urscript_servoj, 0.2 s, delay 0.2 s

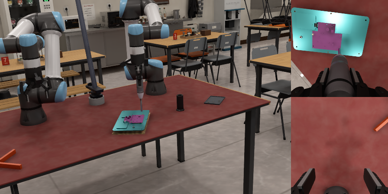R joints -27 -27 128 101 90 -28, 378 -437 986, 0 -1 -100, 0 -100 1, 81. L joints 26 4 105 109 90 -94, 453 83 981, 1 0 -100, -87 50 -1, 36. Camera 1955 -728 1427, -83 47 -30, 50 86 -6
servoj([-0.4798, -0.4747, 2.2381, 1.7613, 1.5764, -0.4810]) # right
rq_move(14) # right
servoj([0.4475, 0.0666, 1.8308, 1.8983, 1.5719, -1.6463]) # left
rq_move(146) # left

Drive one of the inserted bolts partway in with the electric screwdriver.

servoj([0.4427, 0.0728, 1.8505, 1.9238, 1.5719, -1.6508]) # left
rq_move(176) # left
